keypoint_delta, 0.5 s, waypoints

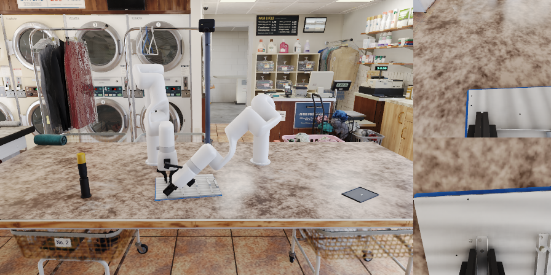R -201 593 1339, 0 100 0, 99 0 11, 11. L -178 588 1187, -72 68 -11, -13 2 99, 0. Camera 627, 0 27 96, 100 0 0

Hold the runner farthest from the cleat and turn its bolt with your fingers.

R495500498512500502490500500 L505525506505507499507508499
